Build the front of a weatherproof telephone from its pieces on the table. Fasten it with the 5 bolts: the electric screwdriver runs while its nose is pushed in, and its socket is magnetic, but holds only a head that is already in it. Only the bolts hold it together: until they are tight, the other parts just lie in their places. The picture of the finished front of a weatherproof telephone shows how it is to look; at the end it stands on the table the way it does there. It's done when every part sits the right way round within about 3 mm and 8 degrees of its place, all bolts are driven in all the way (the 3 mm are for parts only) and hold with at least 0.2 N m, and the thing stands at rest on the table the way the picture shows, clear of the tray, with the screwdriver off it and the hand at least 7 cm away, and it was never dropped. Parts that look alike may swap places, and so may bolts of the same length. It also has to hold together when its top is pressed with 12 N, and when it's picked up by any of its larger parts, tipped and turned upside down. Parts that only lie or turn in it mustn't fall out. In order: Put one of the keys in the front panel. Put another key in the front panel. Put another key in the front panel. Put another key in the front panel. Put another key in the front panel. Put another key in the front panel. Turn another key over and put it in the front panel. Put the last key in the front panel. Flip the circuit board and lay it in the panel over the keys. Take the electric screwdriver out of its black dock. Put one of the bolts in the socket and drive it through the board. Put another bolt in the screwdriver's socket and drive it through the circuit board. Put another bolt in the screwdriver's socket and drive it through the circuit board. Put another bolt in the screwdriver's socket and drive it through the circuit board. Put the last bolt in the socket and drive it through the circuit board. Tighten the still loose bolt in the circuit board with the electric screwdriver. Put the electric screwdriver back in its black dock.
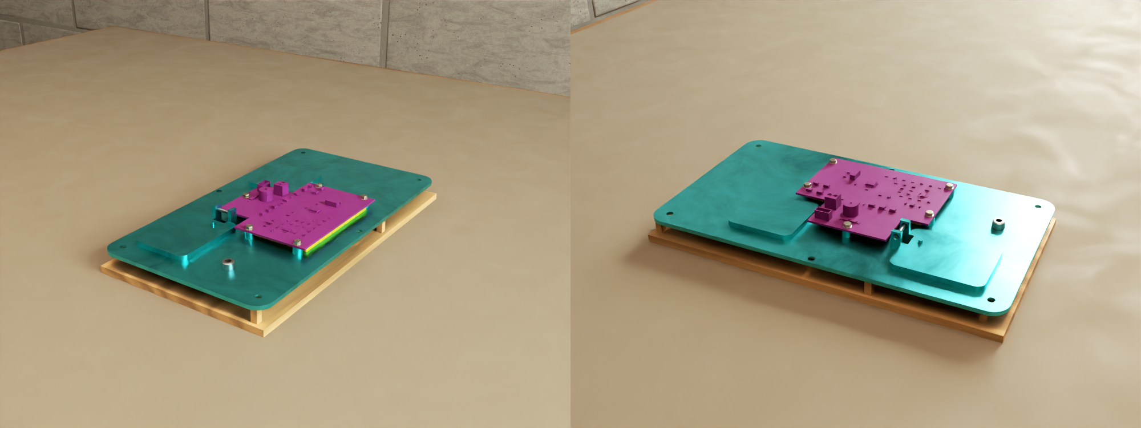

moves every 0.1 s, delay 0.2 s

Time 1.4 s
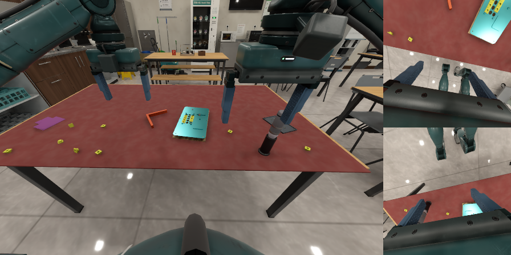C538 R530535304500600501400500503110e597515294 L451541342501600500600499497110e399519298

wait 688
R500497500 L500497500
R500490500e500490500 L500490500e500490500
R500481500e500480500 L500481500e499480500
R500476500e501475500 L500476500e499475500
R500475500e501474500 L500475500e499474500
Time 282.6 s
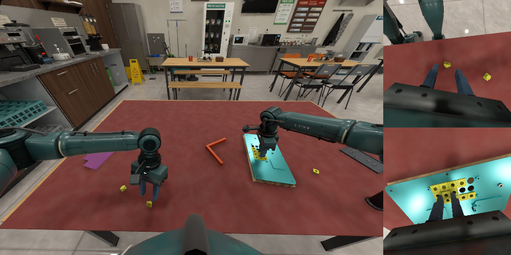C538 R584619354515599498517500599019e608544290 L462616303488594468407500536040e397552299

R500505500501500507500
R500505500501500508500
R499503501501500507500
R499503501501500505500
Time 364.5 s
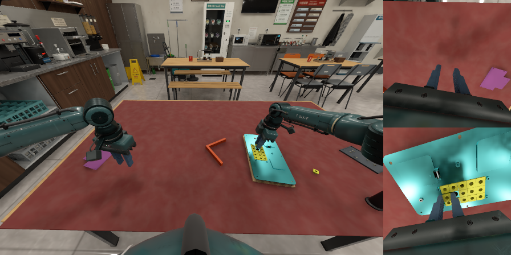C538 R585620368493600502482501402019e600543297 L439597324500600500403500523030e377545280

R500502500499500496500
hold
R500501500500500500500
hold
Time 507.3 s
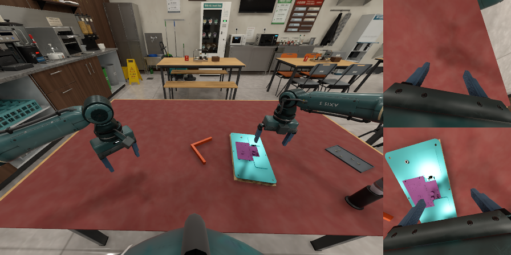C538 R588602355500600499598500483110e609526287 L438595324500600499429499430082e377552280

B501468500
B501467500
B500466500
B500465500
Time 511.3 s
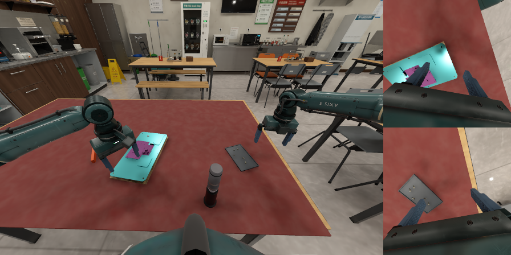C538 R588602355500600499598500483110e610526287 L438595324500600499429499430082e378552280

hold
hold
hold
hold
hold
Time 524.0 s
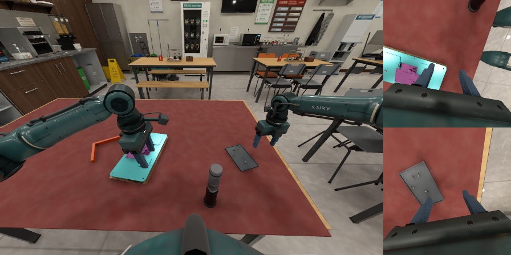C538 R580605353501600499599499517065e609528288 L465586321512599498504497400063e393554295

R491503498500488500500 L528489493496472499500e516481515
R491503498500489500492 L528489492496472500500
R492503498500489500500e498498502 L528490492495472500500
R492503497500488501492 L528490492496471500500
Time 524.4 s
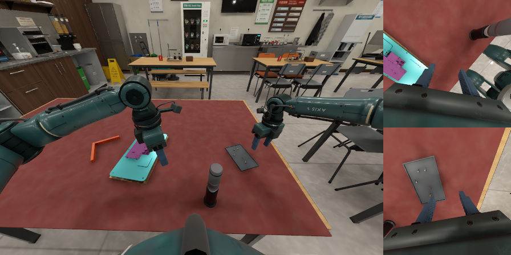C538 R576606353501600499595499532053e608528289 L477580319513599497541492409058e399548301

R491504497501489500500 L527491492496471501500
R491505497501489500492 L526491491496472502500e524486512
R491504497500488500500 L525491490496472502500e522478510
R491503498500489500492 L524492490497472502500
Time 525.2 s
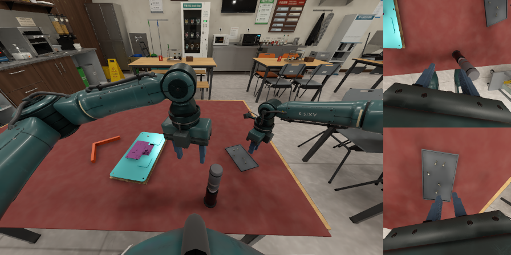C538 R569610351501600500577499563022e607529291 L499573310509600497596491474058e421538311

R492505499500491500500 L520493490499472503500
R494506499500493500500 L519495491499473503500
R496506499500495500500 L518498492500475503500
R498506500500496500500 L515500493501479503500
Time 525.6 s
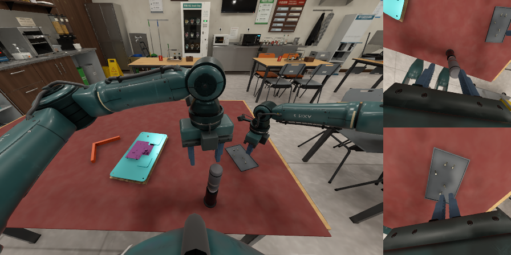C538 R565612350501600500567499574010e605530292 L509570305505600498598496518058e432533313

R499506500 L511500495500484502500
R500505500 L507501497500490501500e508494499
R500504500 L504502498500495501500
L502502499500498500500
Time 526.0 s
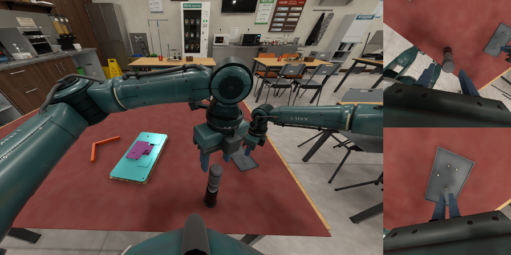C538 R564614350501600500564499577010e605531293 L515570303501600499589500545058e441529313

hold
hold
L500500500500500500500
hold
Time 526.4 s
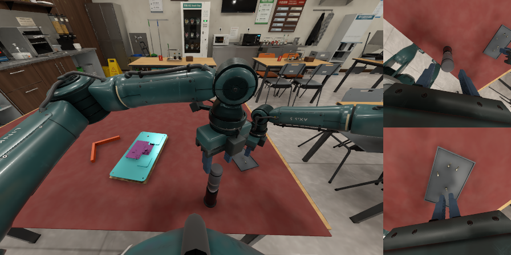C538 R564615350501600500564499577010e605532293 L515570302500600500588500548058e442528313

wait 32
L500501500
L500504500
L500507500
L500512501
L500516501
L500518501
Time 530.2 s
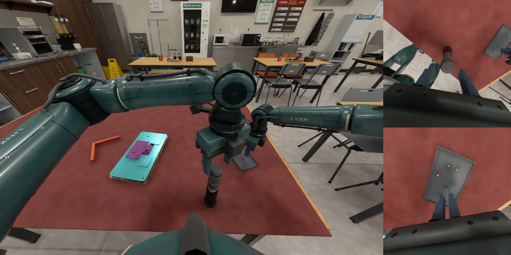C538 R564615350501600500564499577010e605532293 L516573302500600500588500548058e442529313

L500518500
L499517500
L499517501
L500517501
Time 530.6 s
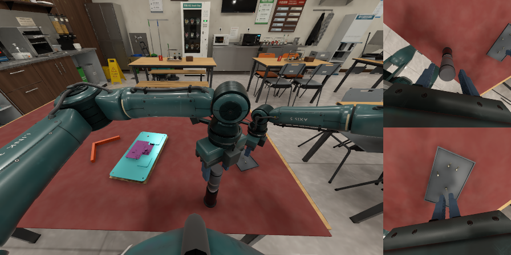C538 R564615350501600500564499577010e605532293 L516581303500600500588500548058e442533313

L500516500
L500516499
L501515500
L501512500
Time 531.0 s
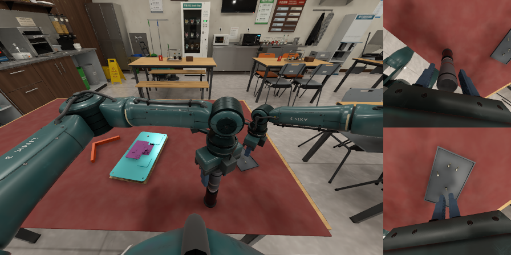C538 R564615350501600500564499577010e605532293 L515589303500600500588500548058e441538314

L500507500
L500503500
hold
L500500500
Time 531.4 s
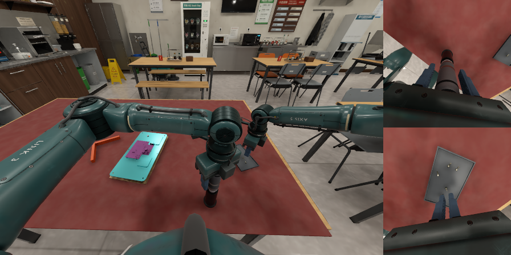C538 R564615350501600500564499577010e605532293 L516593303500600500588500548058e442540314

L500500500500500500460
L500500500500500500460
L500500500500500500460
L500500500500500500460
L500500500500500500462
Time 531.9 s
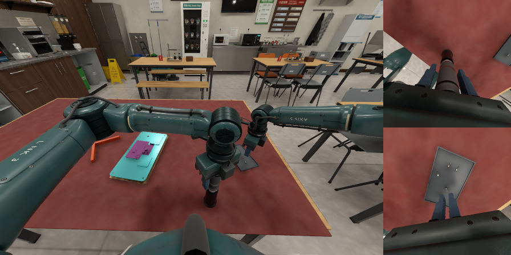C538 R564615350501600500564499577010e605532293 L516593303500600500588500548043e442540314

hold
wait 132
R500501500500500500503
R497503502500499500500
R494506505500498500500e493500506
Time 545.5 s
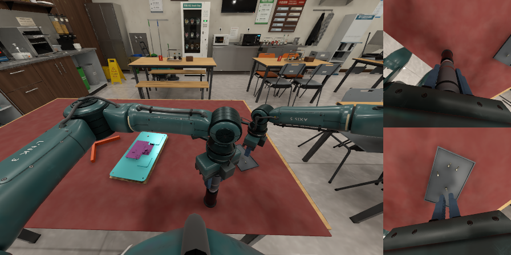C538 R564615350501600500564499577011e605532293 L516593303500600500588500548036e442540314

R493509506500498501500
R492511506500498500500
R495512503500498500500 L500500500
R497511502
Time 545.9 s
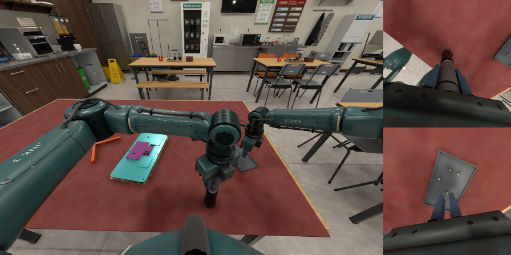C538 R562619352501600500562499579013e602534295 L516595303500600500588500548036e442541314

R499510500
R500509500
R501506500
R500504500
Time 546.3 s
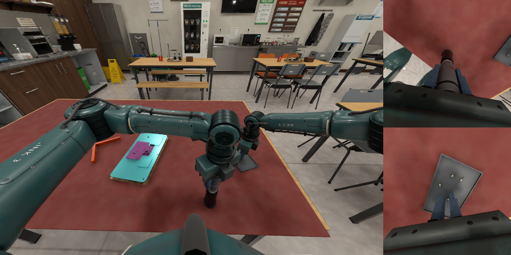C538 R560624352501600500560499580013e600537297 L516594303500600500588500548036e441541314

hold
hold
R500500500500500500497
R500500500500500500497
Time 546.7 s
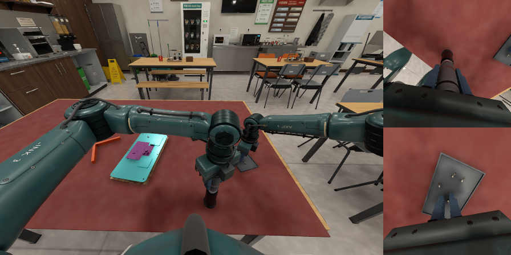C538 R560626352501600500560499580013e600538297 L516594303500600500588500548036e441541314

R500500500500500500497
hold
R500499500500500500497
hold
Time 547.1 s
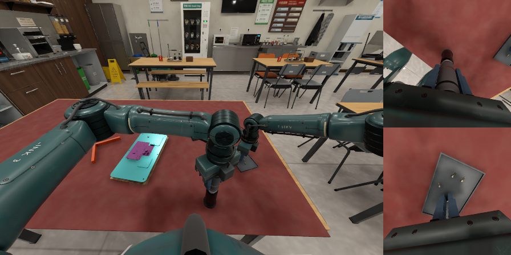C538 R560626352501600500561499580007e600538297 L516594303500600500588500548036e441541314

hold
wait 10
R500498500
R500495501
R500494505
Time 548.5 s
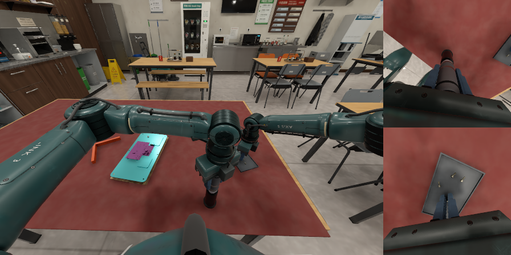C538 R560625352501600500560499580006e600538297 L516594303500600500588500548036e441541314

R501495508
R500498510
R499501511
R500504507
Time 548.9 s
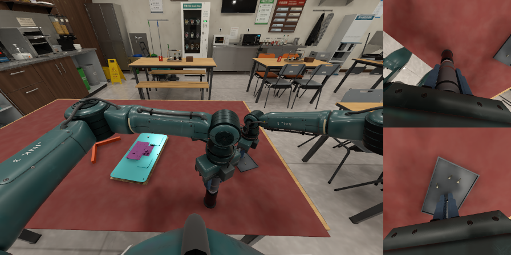C538 R561623355501600500561499580006e599537298 L516594303500600500588500548036e441541314

R501505503
R500504501
R500503500
R500502499
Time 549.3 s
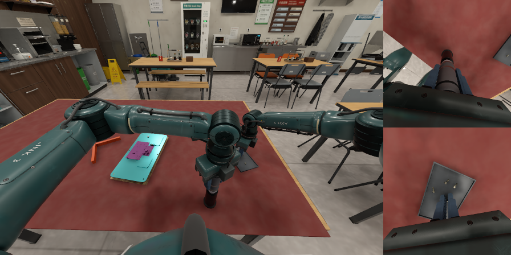C538 R561625358501600500561499580006e597539299 L516594303500600500588500548036e441541314

hold
hold
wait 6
R500500500500500500510
hold
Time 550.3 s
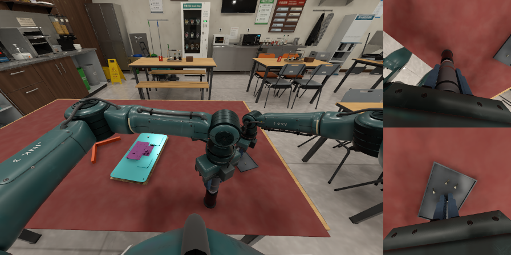C538 R560625357501600500561499580006e597539299 L516594303500600500588500548036e441541314

hold
hold
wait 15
R500498501500500500496
R500496501
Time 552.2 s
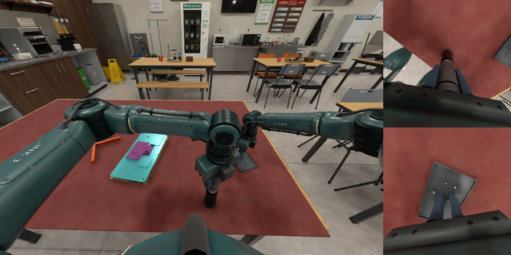C538 R560625357501600500561499580016e597539299 L516594303500600500588500548036e441541314

R500494500
R502492498
R504489496
R506489496500500500497
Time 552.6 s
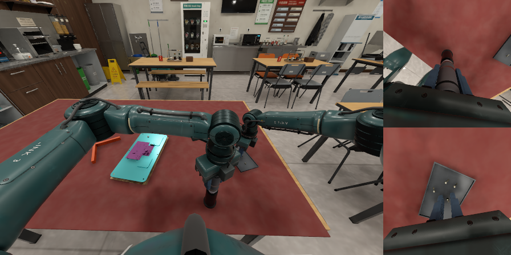C538 R561623357501600500561499580014e597539299 L516594303500600500588500548036e442541314

R507491495
R506493495
R505495496
R504498497
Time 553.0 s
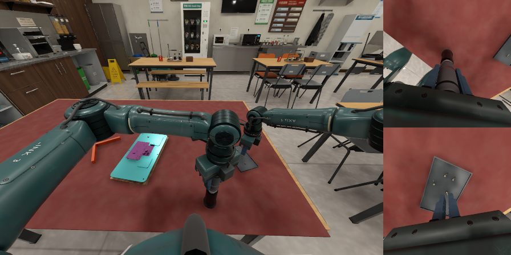C538 R563619355501600500561499580009e600536297 L516594303500600500588500548036e441541314

hold
hold
hold
hold
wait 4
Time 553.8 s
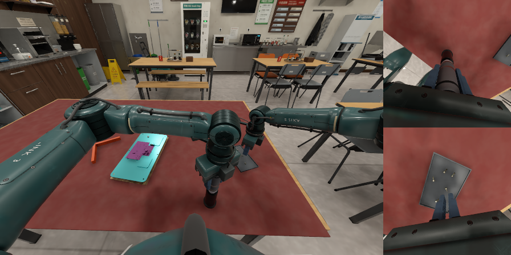C538 R564618354501600500561499580009e602535295 L516594303500600500588500548036e441541314

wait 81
R500503500500499500500
R500507501500498500500
R500512501500498500500
R500513500500498500500
R500512500
R500509500500499500500
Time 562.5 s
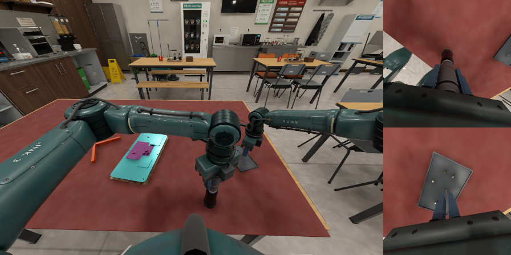C538 R564622355501600500558499581009e601538296 L516594303500600500588500548036e441541314

R500506500
R501504500
hold
hold
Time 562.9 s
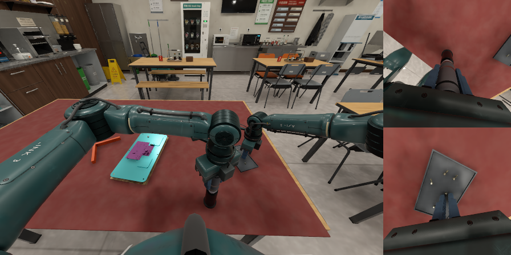C538 R564625355501600500557499582009e601539297 L516594303500600500588500548036e441541314

R500500500500500500492
hold
hold
hold
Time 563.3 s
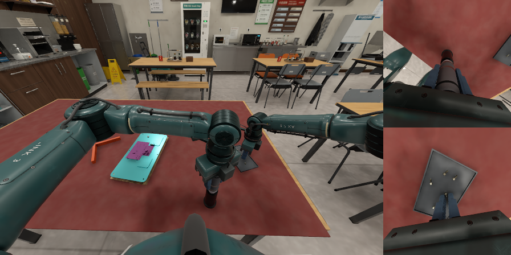C538 R564626355501600500557500582006e601539297 L516594303500600500588500548036e442541314

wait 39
R500499500 L500498500
R500497500 L500495500
R500495500 L500489500
R500492500 L500483500
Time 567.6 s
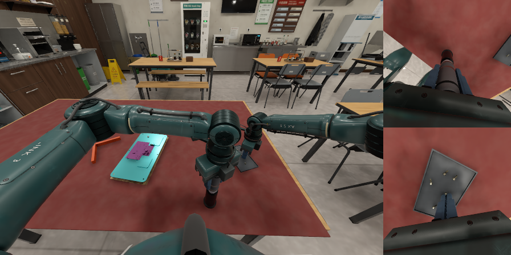C538 R564626355501600500557499582002e601539297 L515594303500600500588500548036e441541314

R498488498500499501500 L500478500
R495484496501497503500 L500475500
R491481494502495505500 L500474500
R487478493502494507500 L499473500
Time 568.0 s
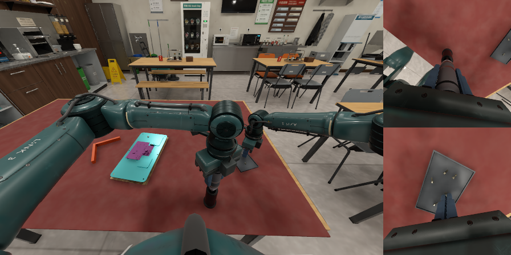C538 R564621354499600501556500583002e603537295 L515586303500600500588500548036e442537314

R482477490503491509500e512490489 L500473500
R478479486504489511500 L500474501500500499500
R474482482504488513500 L498477505500500497500
R471486480505488513500 L495480510500500494500
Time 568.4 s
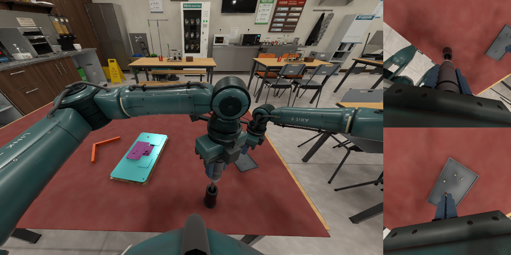C538 R558613351490599504548502588002e607533292 L515576303500600500588500548036e442532313

R468492479505488513500 L490485517500500490500
R467495478504488513500 L487490522500500487500
R467497478504488513500 L483495529499500483500
R467498478504488513500 L480499533499500480500
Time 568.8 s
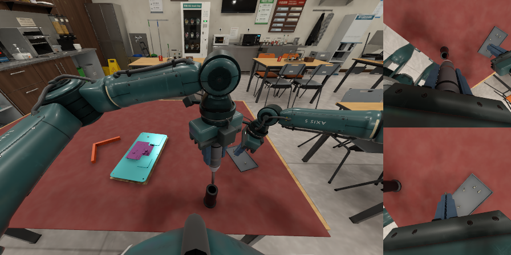C538 R544606341467594507528502596002e613535285 L512567309513599500587489548036e431532313

R469497480504489511500e502506498 L480502532500500481500e454524487
R474497483503491509500 L484503528500500483500
R480496487502493507500 L489503522500500486500
R485496491502496505500 L492503517500500490500
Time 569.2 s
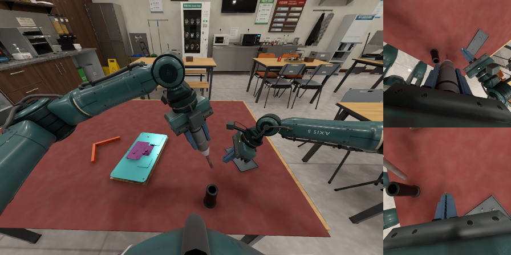C538 R530606332450587506511500599002e615539284 L504568322540591498581465548036e412544308

R491495496501498503500 L496501511500499493500
R496496499 L499501505
R499498500 L500500501500500499500
R500499500 L500499500
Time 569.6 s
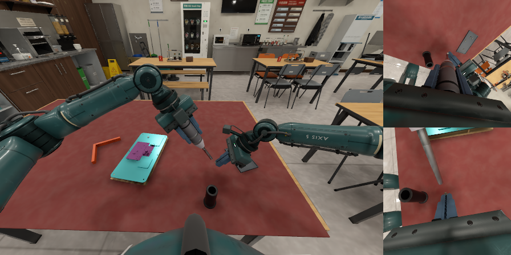C538 R524604329444583505505498600002e614540284 L502569329553585498575455549036e407548305

hold
hold
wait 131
R499498500
R498497500
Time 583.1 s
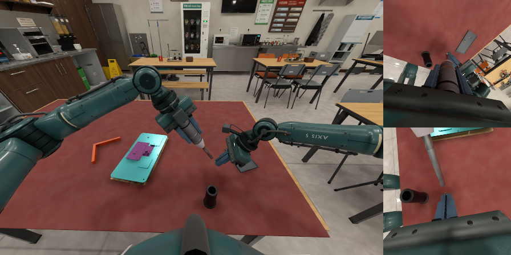C538 R524603329444583504505498600002e614540284 L502570329553585498574454549036e407549305

R497495500
R496493500
R495493501500500501500
R495494501
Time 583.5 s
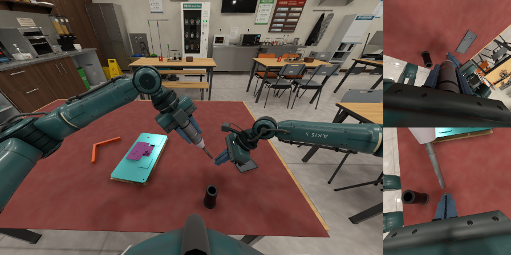C538 R522601329444583504505498600002e614539285 L502570329553585498574454549036e407549305

R496494500
R497494499
R498496500500500502500
R499498500500500504500
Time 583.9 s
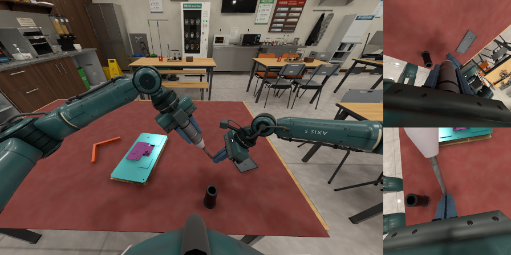C538 R521599329444582504505498600002e613538286 L502570329553585498574454549036e407549305

R500499500501500507500
R499499500501500510500
R499499500500500509500 L500500500503505500500
R499499501500500507500 L500500500508512500500
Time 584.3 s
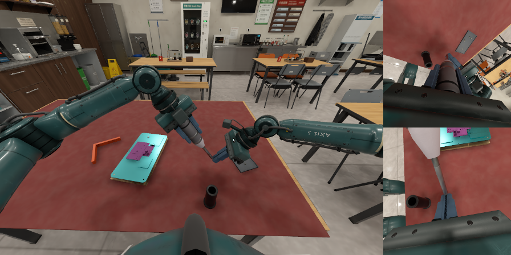C538 R520598329437578505505498600002e615540284 L502569329553585498574454549036e407549305

R499499500501500504500 L500500500513521500500
R499498500501500502500 L500501500519531500500
L500501500522536499500
L500501499524538499500
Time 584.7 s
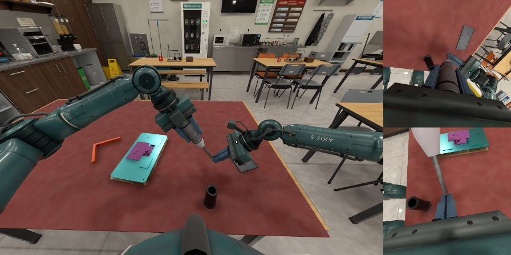C538 R520598329431572505505498600002e617544281 L501569329553584498583448521036e407549305

L501501499524538500500
L501501499523537500500e502499501
L501500500519532500500
L500500500514523500500
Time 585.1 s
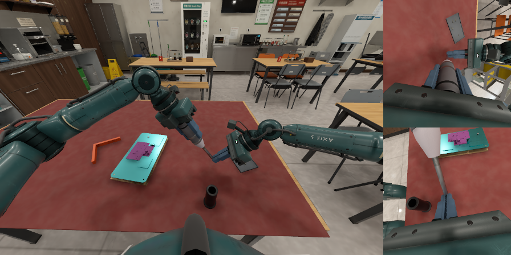C538 R520598329431572505505498600002e617544281 L501570329554584498575451455036e407551305

L500500499508513500500
hold
hold
hold
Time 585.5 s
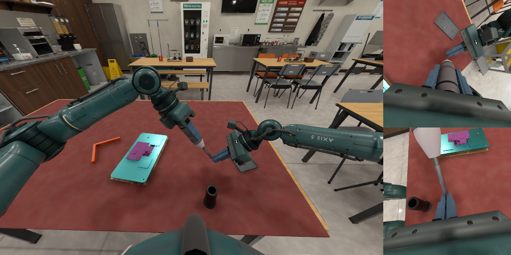C538 R520598329430572505505498600001e617544281 L501570330554584498557462427036e407551305

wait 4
L501500500500501500500
hold
hold
L500500499
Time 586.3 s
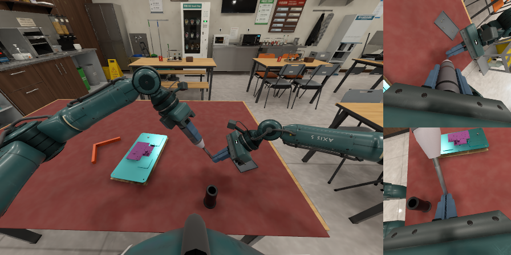C538 R520598329431572505505498600001e617544281 L502570330554584498557462427036e408551305

hold
hold
hold
hold
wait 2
